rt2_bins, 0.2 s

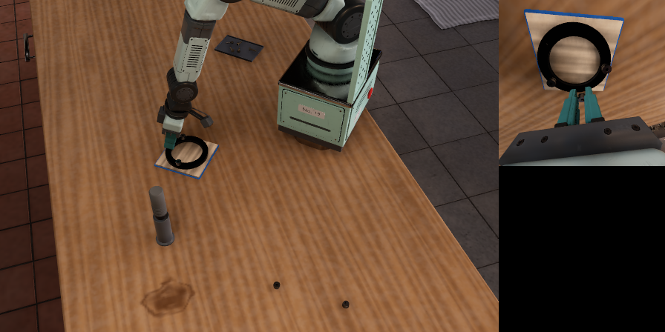R 343 305 815, 23 8 -97, -34 94 0, 15. Camera -339 1163 1928, 30 -59 -75, -89 -45 0

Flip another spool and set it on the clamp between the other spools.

0 129 129 121 128 128 128 230
